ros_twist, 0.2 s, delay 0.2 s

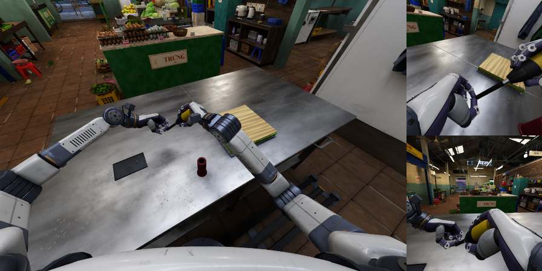R 557 89 227, 23 71 -67, 91 10 41, 27, tips 15 23 124, 23 65 125, 6 66 125, -10 43 56, -22 42 51. L 582 173 131, -24 -70 -67, -96 28 5, 0, tips 17 -41 106, 19 -54 108, 7 -45 64, -10 -42 58, -22 -41 52. Base. Head 0 48. Camera 129 0 599, 67 0 -74, 0 -100 0

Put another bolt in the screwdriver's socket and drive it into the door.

right_twist: {linear: {x: 0.000, y: 0.000, z: 0.000}, angular: {x: 0.00, y: 0.00, z: 0.00}}
right_gripper: {position: 0.012}
right_thumb: {thumb_x: 0.000, thumb_y: 0.000, thumb_z: 0.000}
right_index: {index_x: 0.000, index_y: 0.000, index_z: 0.000}
right_middle: {middle_x: 0.000, middle_y: 0.000, middle_z: 0.000}
right_ring: {ring_x: 0.000, ring_y: 0.000, ring_z: 0.000}
right_little: {little_x: 0.000, little_y: 0.000, little_z: 0.000}
left_twist: {linear: {x: 0.000, y: 0.000, z: 0.000}, angular: {x: 0.00, y: 0.00, z: 0.00}}
left_gripper: {position: 0.000}
left_thumb: {thumb_x: 0.000, thumb_y: 0.000, thumb_z: 0.000}
left_index: {index_x: 0.000, index_y: 0.000, index_z: 0.000}
left_middle: {middle_x: 0.000, middle_y: 0.000, middle_z: 0.000}
left_ring: {ring_x: 0.000, ring_y: 0.000, ring_z: 0.000}
left_little: {little_x: 0.000, little_y: 0.000, little_z: 0.000}
cmd_vel: {linear: {x: 0.000, y: 0.000}, angular: {z: 0.00}}
head: {pan: 0.00, tilt: 0.00}
